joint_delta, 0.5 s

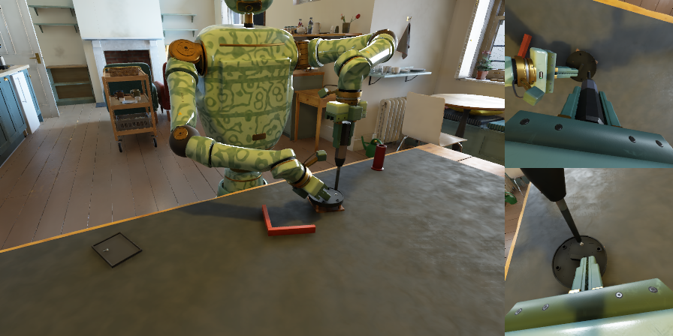R joints 53 19 -66 78 100 -59 143, 497 43 809, 2 75 -66, 100 -3 0, 2. L joints 108 25 -104 97 126 -95 96, 487 95 971, -1 0 -100, 2 100 0, 32. Torso joints 311. Base. Camera 1074 -507 1252, -81 42 -41, 46 89 -1

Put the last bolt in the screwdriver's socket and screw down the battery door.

R500499496497497497503504 L511503502500515491500468 B500500500
